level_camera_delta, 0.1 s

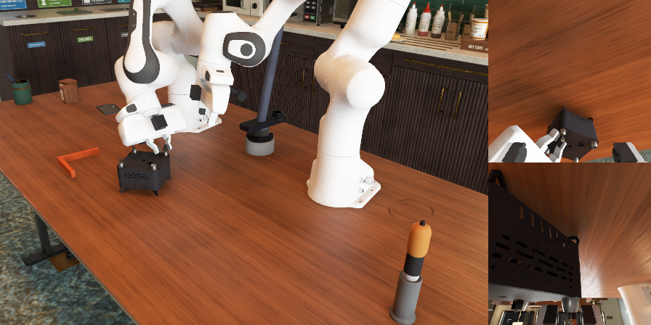R -230 507 1162, 41 78 -46, 74 1 67, 20. L -101 413 1179, -16 99 -6, 35 0 -94, 80. Camera 1368, 1 43 90, 100 -1 0

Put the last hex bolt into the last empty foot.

R497495502500500500500 L500500500
